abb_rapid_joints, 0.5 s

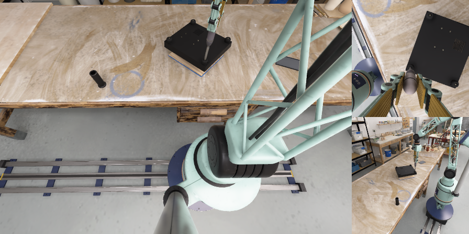R joints 25 6 123 1 51 -61, 491 -213 311, 1 2 -100, 57 -82 -1, 30. Torso joints 6. Base. Head -26 65. Camera 35 183 653, 38 -19 -91, -44 -90 0
MoveAbsJ [25.4,6.4,123.3,1.1,50.5,-60.7], vmax, fine, tool0;
g_MoveTo 30.2;
Set_torso [5.6];
Set_base [0.0,0.0,0.0];
Set_head [-26.0,65.0];

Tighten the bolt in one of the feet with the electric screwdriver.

MoveAbsJ [25.4,6.9,123.8,1.2,49.6,-60.8], vmax, fine, tool0;
g_MoveTo 0.0;
